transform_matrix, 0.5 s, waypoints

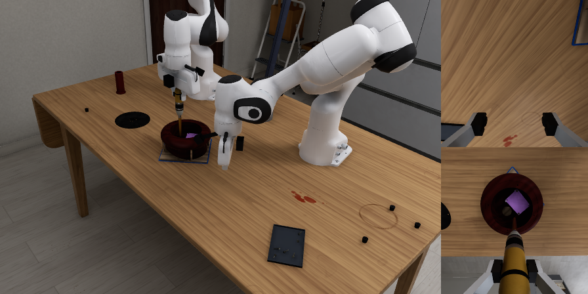R 462 10 245, 0 1 -100, 0 100 1, 30. L 467 276 114, 0 0 -100, -76 -66 0, 71. Camera 1236 1090 859, -57 -63 -53, -75 66 3
right matrix: -1.000 -0.001 0.005 0.462 -0.001 1.000 0.008 0.010 -0.005 0.008 -1.000 0.245; gripper: 0.030
left matrix: 0.655 -0.755 0.003 0.467 -0.755 -0.655 0.002 0.276 0.000 -0.004 -1.000 0.114; gripper: 0.071

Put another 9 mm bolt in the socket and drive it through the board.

right matrix: -1.000 0.000 -0.024 0.414 0.000 1.000 0.003 0.016 0.024 0.003 -1.000 0.239; gripper: 0.000
left matrix: 0.655 -0.756 0.003 0.467 -0.756 -0.655 0.001 0.276 0.002 -0.003 -1.000 0.114
